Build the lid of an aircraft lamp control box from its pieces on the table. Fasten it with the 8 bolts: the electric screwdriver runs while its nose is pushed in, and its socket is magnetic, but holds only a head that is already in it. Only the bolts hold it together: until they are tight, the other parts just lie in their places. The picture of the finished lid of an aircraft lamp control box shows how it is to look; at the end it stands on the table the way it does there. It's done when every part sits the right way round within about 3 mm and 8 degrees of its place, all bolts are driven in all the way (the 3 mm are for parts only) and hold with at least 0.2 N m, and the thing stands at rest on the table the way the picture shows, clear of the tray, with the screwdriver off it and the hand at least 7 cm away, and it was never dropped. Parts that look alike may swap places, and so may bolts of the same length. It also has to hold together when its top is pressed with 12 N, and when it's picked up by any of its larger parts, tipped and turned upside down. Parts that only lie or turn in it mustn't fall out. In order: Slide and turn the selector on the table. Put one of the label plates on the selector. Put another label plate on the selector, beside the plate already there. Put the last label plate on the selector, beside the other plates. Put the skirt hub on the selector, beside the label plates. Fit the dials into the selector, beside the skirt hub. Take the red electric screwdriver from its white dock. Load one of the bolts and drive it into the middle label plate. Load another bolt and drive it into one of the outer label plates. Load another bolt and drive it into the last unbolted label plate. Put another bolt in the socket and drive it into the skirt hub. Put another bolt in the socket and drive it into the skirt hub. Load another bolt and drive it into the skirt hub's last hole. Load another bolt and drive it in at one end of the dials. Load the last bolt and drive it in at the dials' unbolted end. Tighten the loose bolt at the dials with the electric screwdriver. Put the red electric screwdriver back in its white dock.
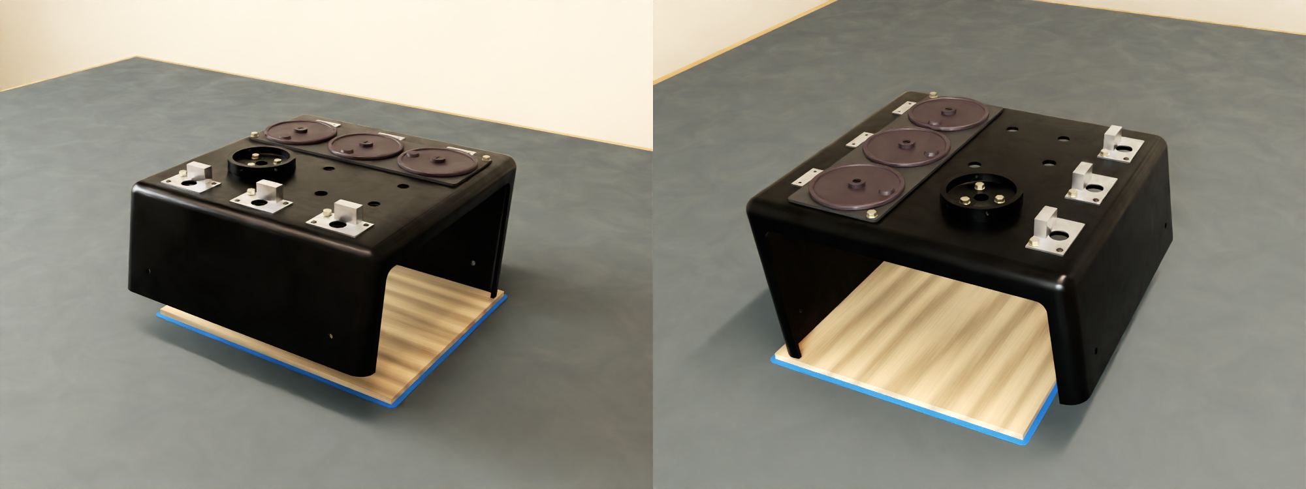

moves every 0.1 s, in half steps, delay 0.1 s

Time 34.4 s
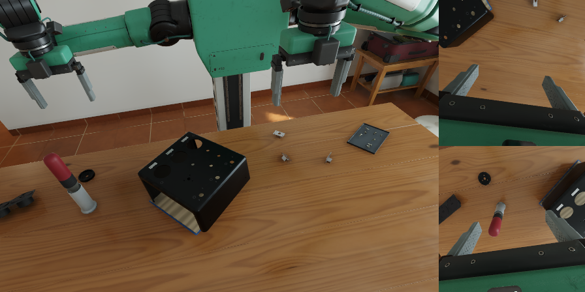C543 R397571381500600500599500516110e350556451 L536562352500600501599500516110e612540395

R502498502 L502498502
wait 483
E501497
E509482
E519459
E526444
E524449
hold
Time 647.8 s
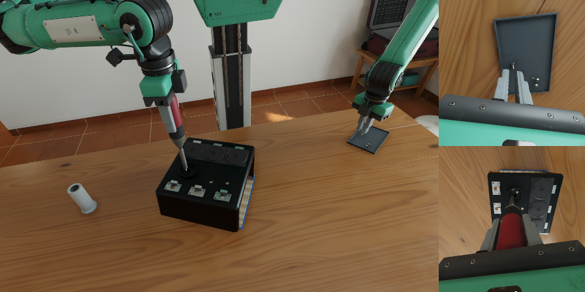C543 R467576358501600500511500599036e381527396 L619644420500600501548500412011e668530473

hold
hold
hold
hold
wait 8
L500500502498498500503
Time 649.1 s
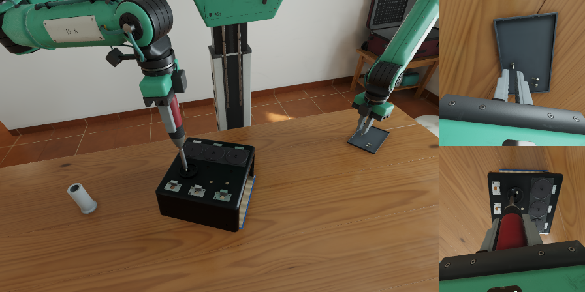C543 R467576358501600500511500599036e381527396 L619644420500600501548500412011e668530473

L500506500498496500500
L498512500500496500494
L496522500500494500500
L496526500
L498520500
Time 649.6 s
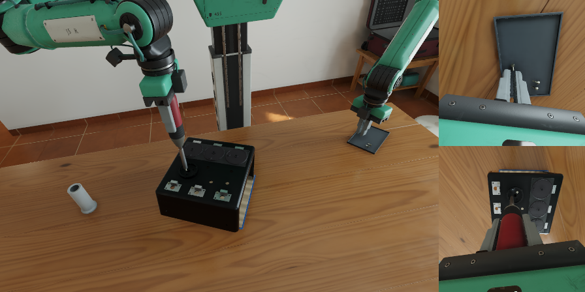C543 R466576358501600500511500599036e381527396 L618648420500600500551500414007e668532472

L500512500
L500506502
L500504502
hold
hold
hold
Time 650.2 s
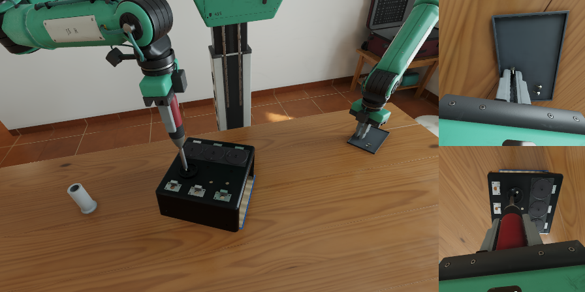C543 R466576358501600500511500599036e381527396 L618651420500600500551500414007e667534471

L500500502500500500493
hold
hold
hold
hold
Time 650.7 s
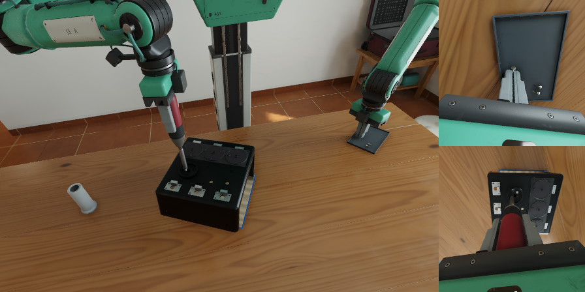C543 R466576358501600500511500599036e381527396 L618651420500600500551500414001e667534470

hold
hold
hold
hold
hold
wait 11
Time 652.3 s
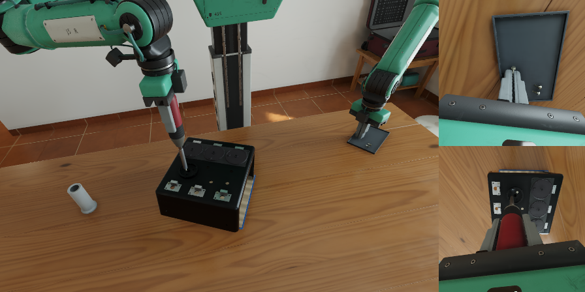C543 R466576358501600500511500599036e381527396 L618651420500600500551500414002e667534470

hold
hold
hold
hold
hold
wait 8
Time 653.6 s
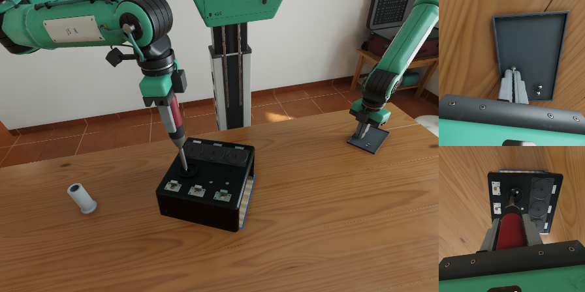C543 R466576358501600500511500599036e381527396 L618651420500600500551500414002e667534471

hold
hold
hold
hold
hold
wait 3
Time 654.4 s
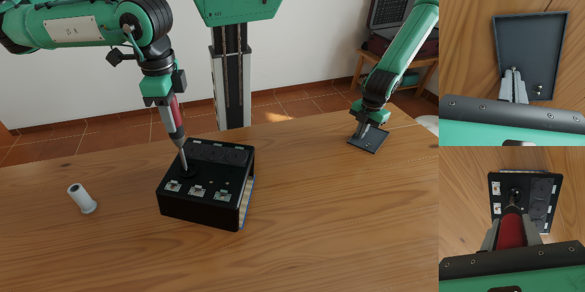C543 R466576358501600500511500599036e381527396 L618651420500600500551500414002e667534471

hold
hold
hold
hold
hold
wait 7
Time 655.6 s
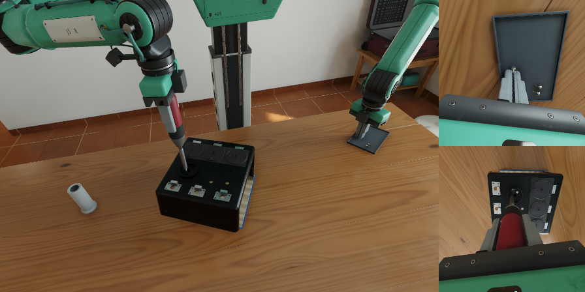C543 R466576358501600500511500599036e381527396 L618651420500600500551500414002e667534471

hold
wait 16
R500498502
R500500500
R500506500
R498508500
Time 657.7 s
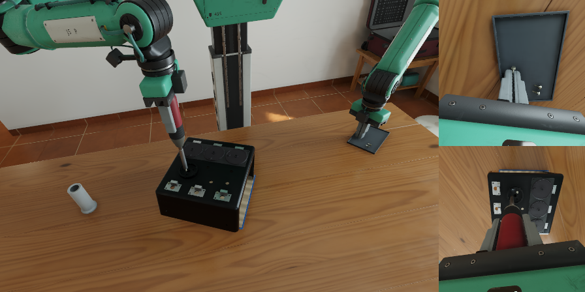C543 R466577357501600500511500599036e381528396 L618651420500600500551500414002e667534470

R498508500
R498506502
R500506502
R500504502
R500502502
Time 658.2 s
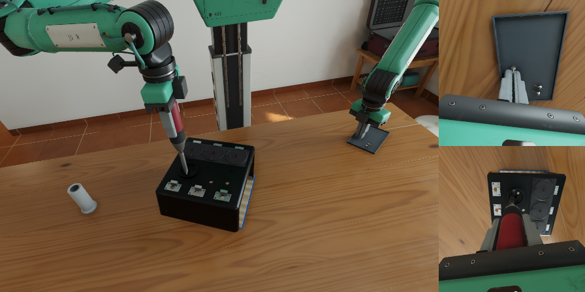C543 R466580357501600500511500599036e381529396 L618651420500600500551500414002e667534471

R500502502
R500502504
R500502504
R498500502
R500500502
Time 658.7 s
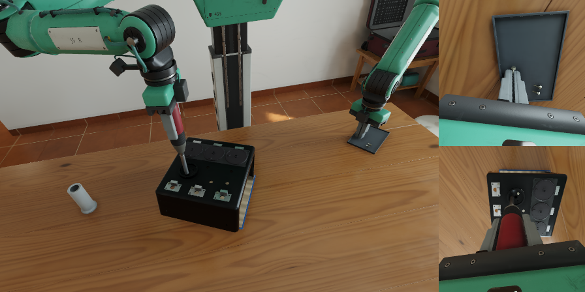C543 R466581357501600499511500599036e381529397 L618651420500600500551500414002e667534471

hold
hold
hold
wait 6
R500502502
R500504502
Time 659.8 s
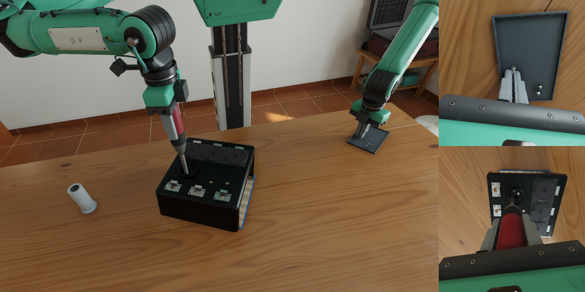C543 R466581357501600499511500599036e382529396 L618651420500600500551500414002e667534470

R502506502
hold
R500504502
R500506502
hold
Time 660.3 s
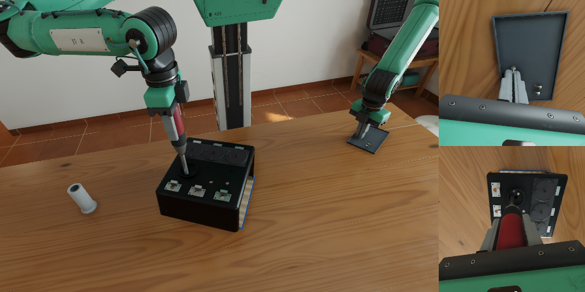C543 R467582357500600499510500599036e382530396 L618651420500600500551500414002e667534470

R500506502
hold
R500506502
hold
hold
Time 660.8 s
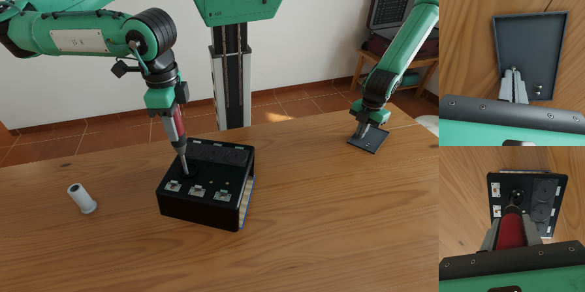C543 R467582357500600500510500599036e382530396 L618651420500600500551500414002e667534470

hold
hold
hold
hold
R500506502
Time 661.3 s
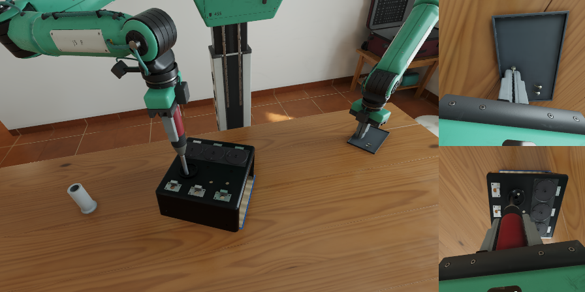C543 R467582357500600500510500599036e382530396 L618651420500600500551500414002e667534470

hold
R500506502
R500506502
hold
R500506502
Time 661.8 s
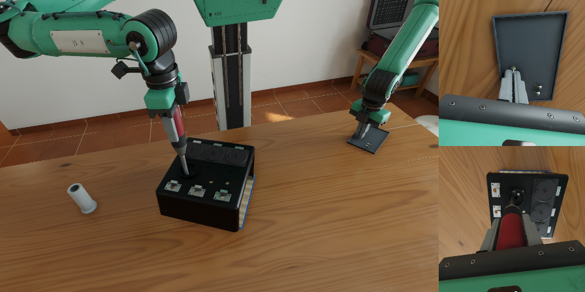C543 R467583357500600500510500599036e382530396 L618651420500600500551500414002e667534470

R500508502
hold
hold
hold
hold
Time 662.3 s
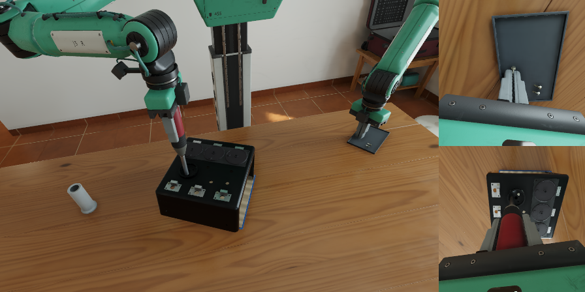C543 R467583357500600500511500599036e382530396 L618651420500600500551500414002e667534470

hold
hold
hold
R500508502
hold
